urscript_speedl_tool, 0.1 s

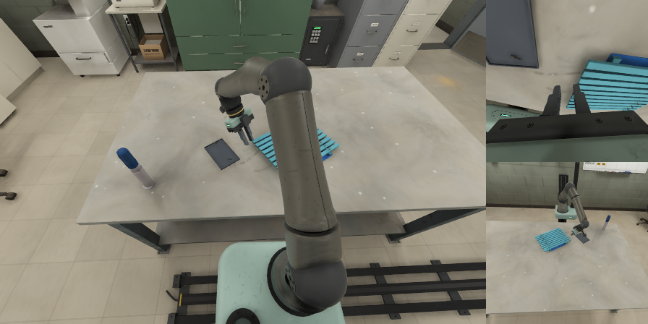R 23 597 531, 38 86 -33, 66 0 75, 21. Base. Camera 670, 0 82 57, 100 0 0

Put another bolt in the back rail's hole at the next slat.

speedl(in_tool([0.031, -0.075, -0.008, -0.41, -0.31, -0.56]), a=5)
rq_move(206)
set_base([0.000, 0.000, 0.00])
